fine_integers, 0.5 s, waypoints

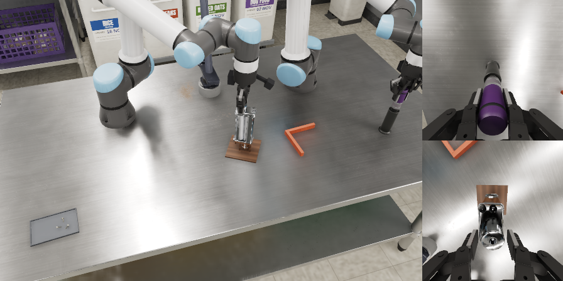R 378 15 229, 0 -1 -100, 86 -50 1, 46. L 445 614 183, 0 0 -100, 1 -100 0, 32. Camera 1279 -348 1043, -67 19 -72, 27 96 -1
37750,1499,22865,27194,15606,-1,4593,44538,61439,18318,-31405,-134,-47,3154

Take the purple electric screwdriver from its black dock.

37666,1415,24388,27197,15607,11,4591,44539,61440,18318,-31401,-132,-34,2173
